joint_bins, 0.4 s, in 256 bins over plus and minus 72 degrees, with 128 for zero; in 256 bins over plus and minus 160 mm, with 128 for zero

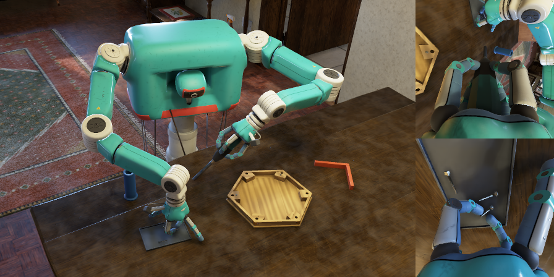R joints 67 31 -72 70 -106 79 98, 528 -155 3, 0 0 -100, -69 72 0, 11, tips 0 -12 111, 96 0 109, 0 12 111, -96 0 109. L joints 70 50 -61 109 -81 54 16, 429 30 219, -1 -69 -72, 63 -57 53, 26, tips 0 20 121, 19 0 122, 0 -20 122, -20 0 122. Torso joints 421. Base. Camera 1527 -386 1104, -77 25 -58, 28 96 4

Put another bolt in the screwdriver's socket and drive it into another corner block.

128 128 128 128 128 128 128 24 128 128 128 128 128 128 128 128 128 128 128 128 128 127 128 127 128 128 129 23 128 128 128 128 128 128 128 128 128 128 128 128 128 128 128 128
